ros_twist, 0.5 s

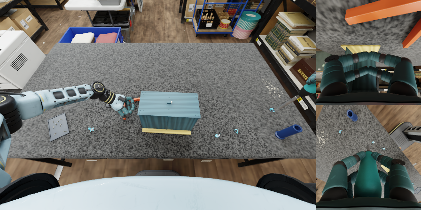R 381 -488 1150, 0 -2 -100, -70 71 -1, 10, tips 20 -13 129, 19 14 129, -19 9 128, -19 -9 128. L 471 136 823, -5 -67 -74, 100 -7 -1, 0, tips 19 7 108, 19 -5 107, -19 -6 108, -19 6 108. Base. Head 0 58. Camera 123 -2 1440, 53 0 -85, 0 -100 0

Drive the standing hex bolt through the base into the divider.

right_twist: {linear: {x: 0.030, y: 0.187, z: -0.004}, angular: {x: 0.00, y: 0.00, z: 0.00}}
right_gripper: {position: 0.000}
right_thumb: {thumb_x: 0.000, thumb_y: 0.000, thumb_z: 0.000}
right_index: {index_x: 0.000, index_y: 0.000, index_z: 0.000}
right_middle: {middle_x: 0.000, middle_y: 0.000, middle_z: 0.000}
right_ring: {ring_x: 0.000, ring_y: 0.000, ring_z: 0.000}
left_twist: {linear: {x: 0.000, y: 0.000, z: 0.000}, angular: {x: 0.00, y: 0.00, z: 0.00}}
left_gripper: {position: 0.000}
left_thumb: {thumb_x: 0.000, thumb_y: 0.000, thumb_z: 0.000}
left_index: {index_x: 0.000, index_y: 0.000, index_z: 0.000}
left_middle: {middle_x: 0.000, middle_y: 0.003, middle_z: 0.000}
left_ring: {ring_x: 0.000, ring_y: -0.003, ring_z: 0.000}
cmd_vel: {linear: {x: 0.000, y: 0.000}, angular: {z: 0.000}}
head: {pan: 0.00, tilt: 0.00}
